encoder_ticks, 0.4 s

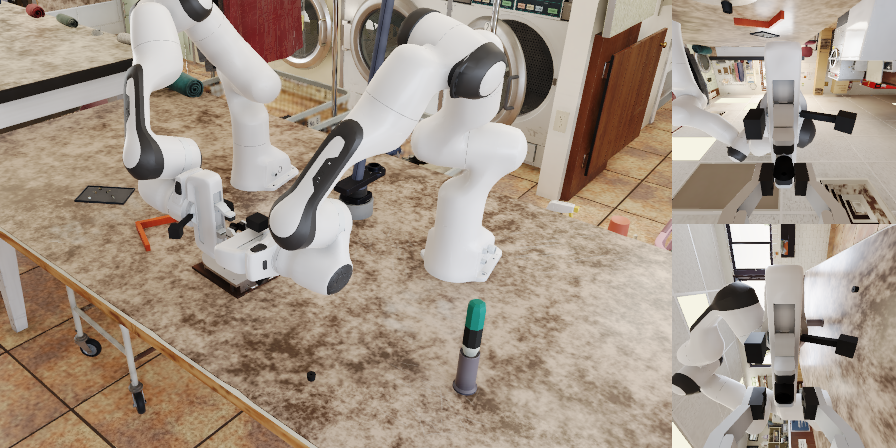R joints -15 36 46 123 101 57 -68, 522 64 211, 0 100 0, -1 0 -100, 30. L joints -26 25 36 134 90 74 25, 522 89 210, 0 -100 0, 100 0 0, 17. Camera 1308 1005 924, -67 -55 -51, -64 77 2
1876,2457,2569,3447,3203,2700,1269,30,1753,2335,2454,3568,3074,2890,2327,17

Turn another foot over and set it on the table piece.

1876,2457,2568,3447,3203,2701,1269,0,1754,2335,2454,3568,3074,2890,2327,0
